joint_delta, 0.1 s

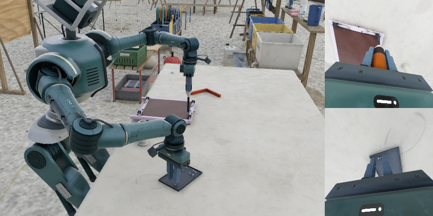R joints 70 49 -84 94 -104 82 -8, 479 -251 42, 0 0 -100, -80 59 0, 19. L joints 96 55 -92 99 -86 92 45, 474 276 191, 0 0 -100, 1 -100 0, 30. Torso joints 353. Base. Camera 602 -1196 738, -16 90 -41, 98 17 1

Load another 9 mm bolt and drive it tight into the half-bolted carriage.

L500500500500500499501470 B500500500
